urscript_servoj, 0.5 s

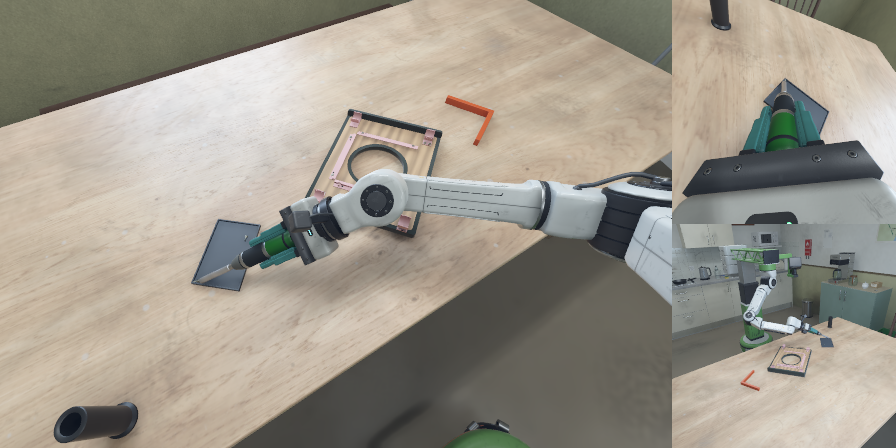R joints 70 56 -112 105 -86 31 -86, 756 149 91, 31 80 -51, 87 -3 49, 31. Torso joints 413. Base. Head -31 59. Camera 500 160 558, 44 -27 -86, -52 -85 0
servoj([1.2236, 0.9828, -1.9497, 1.8296, -1.5028, 0.5442, -1.4951])
rq_move(171)
set_torso([0.413])
set_base([0.000, 0.000, 0.0000])
set_head([-0.5457, 1.0326])

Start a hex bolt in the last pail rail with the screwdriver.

servoj([1.1971, 0.9865, -1.9467, 1.8278, -1.5303, 0.5246, -1.4194])
rq_move(255)
set_base([0.000, 0.000, 0.0003])
